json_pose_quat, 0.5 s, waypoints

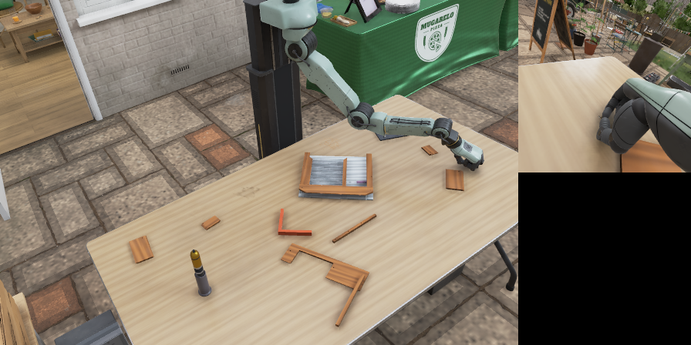R 731 374 9, -9 24 -97, 92 40 1, 0, tips 22 46 129, 25 65 131, 8 52 81, -13 50 72. Base. Camera 1495 -1218 1331, -65 43 -63, 61 79 -10
{"arm": {"position": [0.731, 0.374, 0.009], "rotation": [0.106, -0.544, -0.829, -0.075], "gripper": 0.000, "thumb": [0.022, 0.046, 0.129], "index": [0.025, 0.065, 0.131], "middle": [0.008, 0.052, 0.081], "ring": [-0.013, 0.050, 0.072]}, "base": [0.000, 0.000, 0.000]}

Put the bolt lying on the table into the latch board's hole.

{"arm": {"position": [0.733, 0.336, 0.028], "rotation": [-0.023, -0.559, -0.825, 0.079], "thumb": [0.022, 0.049, 0.127], "index": [0.025, 0.063, 0.130], "middle": [0.008, 0.052, 0.082]}}
